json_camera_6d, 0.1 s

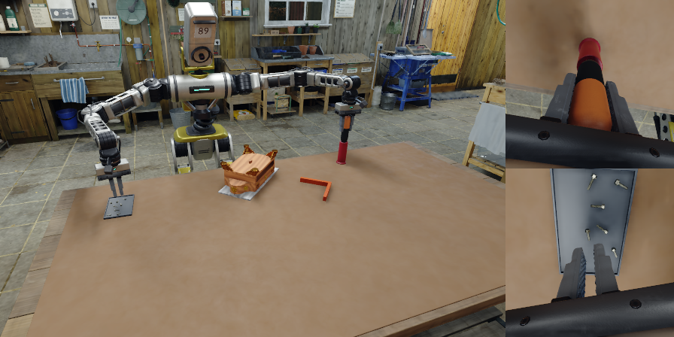R -506 90 1175, 1 90 44, -86 23 -46, 12. L 434 -187 1462, 0 90 43, -96 13 -25, 33. Base. Camera 1407, 0 -90 -44
{"right": {"position": [-0.506, 0.090, 1.175], "rotation": [0.510, 0.374, -0.774, -0.860, 0.227, -0.457], "gripper": 0.012}, "left": {"position": [0.434, -0.187, 1.462], "rotation": [0.282, 0.416, -0.865, -0.959, 0.127, -0.252], "gripper": 0.033}, "base": [0.000, 0.000, 0.000]}

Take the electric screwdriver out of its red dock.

{"right": {"position": [-0.506, 0.090, 1.175], "rotation": [0.510, 0.374, -0.775, -0.860, 0.227, -0.457], "gripper": 0.012}, "left": {"position": [0.435, -0.187, 1.462], "rotation": [0.283, 0.415, -0.865, -0.959, 0.129, -0.252], "gripper": 0.000}, "base": [0.000, 0.000, 0.000]}
